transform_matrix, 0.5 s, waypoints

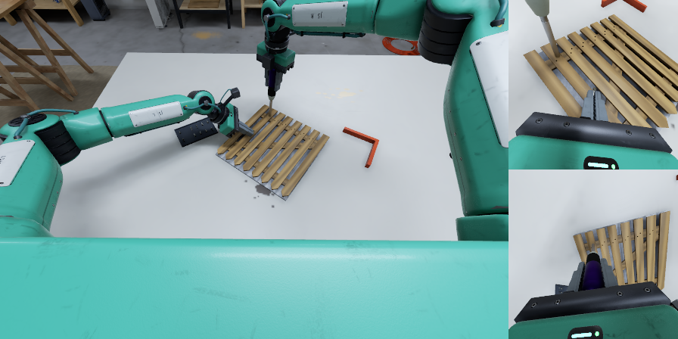R 726 -56 168, 1 0 -100, -64 -77 -1, 29. L 628 24 36, 7 -71 -70, -100 -9 0, 2. Base. Camera 122 2 601, 52 0 -85, 1 -100 0
right matrix: 0.766 -0.643 0.010 0.726 -0.643 -0.766 0.002 -0.056 0.007 -0.008 -1.000 0.168; gripper: 0.029
left matrix: 0.061 -0.996 0.065 0.628 -0.702 -0.089 -0.707 0.024 0.710 -0.003 -0.705 0.036; gripper: 0.002
base: 0.000 0.000 0.000

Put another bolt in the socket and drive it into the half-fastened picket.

right matrix: 0.806 -0.592 -0.003 0.726 -0.592 -0.806 -0.008 -0.058 0.002 0.008 -1.000 0.172; gripper: 0.000
left matrix: 0.062 -0.996 0.063 0.628 -0.706 -0.089 -0.703 0.024 0.706 -0.001 -0.709 0.032; gripper: 0.000
